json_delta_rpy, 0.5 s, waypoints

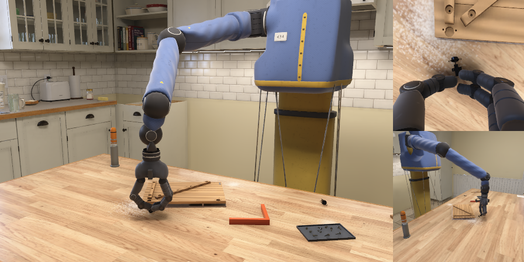R 952 -205 30, 0 0 -100, -55 84 0, 0, tips 0 -14 159, 15 10 161, -15 8 159. Base. Camera 1841 538 523, -83 -53 -19, -54 84 0

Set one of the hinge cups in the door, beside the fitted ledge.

{"arm": {"position": {"x": -8.0, "y": -12.8, "z": 19.3}, "rotation": {"roll": 0.1, "pitch": 0.2, "yaw": 0.0}, "thumb": {"thumb_x": 0.0, "thumb_y": 1.0, "thumb_z": -1.0}, "index": {"index_x": 0.0, "index_y": -3.8, "index_z": -1.8}, "middle": {"middle_x": 0.0, "middle_y": 0.1, "middle_z": 0.2}}}
